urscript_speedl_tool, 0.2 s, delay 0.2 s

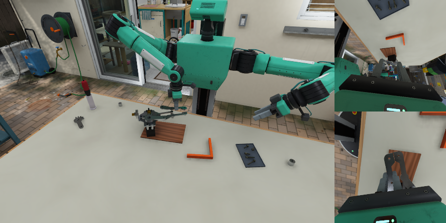R 36 606 832, 0 100 0, 9 0 -100, 14. L 380 494 605, -66 70 26, -50 -15 -86, 39. Base. Camera 1510, -2 61 79, 100 3 0

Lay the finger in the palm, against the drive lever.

speedl(in_tool([-0.004, 0.000, 0.030, 0.00, 0.00, 0.00]), a=5) # right
rq_move(238) # right
speedl(in_tool([0.000, 0.000, 0.000, 0.00, 0.00, 0.00]), a=5) # left
rq_move(164) # left
set_base([0.000, 0.000, 0.00])
